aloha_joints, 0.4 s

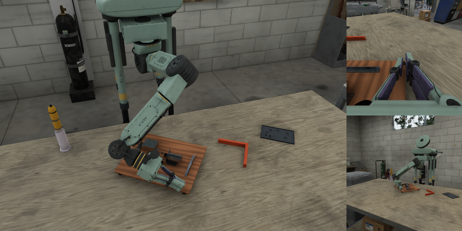R joints -15 108 126 99 123 102 -139, 823 -29 56, 55 74 -39, 80 -59 0, 6. Torso joints 611. Base. Camera 1392 -207 779, -78 22 -58, 28 96 -1
[-0.258, 1.884, 2.197, 1.727, 2.150, 1.775, -2.424, 0.05, 0.611, 0.000, 0.000, 0.000]

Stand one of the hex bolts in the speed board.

[-0.442, 1.977, 1.947, 1.808, 1.903, 1.646, -2.263, 0.00, 0.612, 0.000, 0.000, 0.000]
